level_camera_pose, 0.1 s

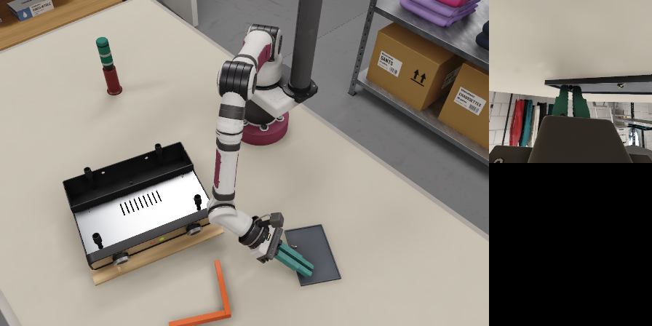R 153 954 498, 79 55 -28, 33 0 94, 6. Camera 970, 1 76 65, 100 -1 0
R538738374579555472533500594006

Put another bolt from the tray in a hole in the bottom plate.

R538738374579555472533500594000
